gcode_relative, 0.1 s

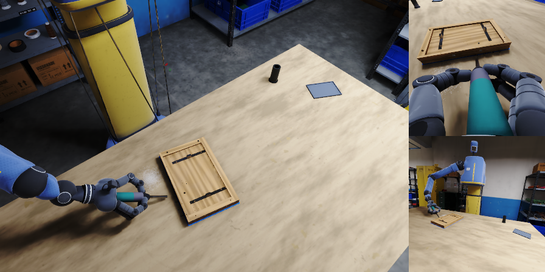R 671 -265 55, 32 77 -55, 89 -44 -10, 17, tips 0 -20 157, 15 20 159, -15 19 158. Base. Camera 1115 -348 954, -47 37 -80, 61 79 1

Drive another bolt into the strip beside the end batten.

G91 G1 X1.0 Y1.6 Z-0.5 A0.2 B0.3 C-0.2 S2.3
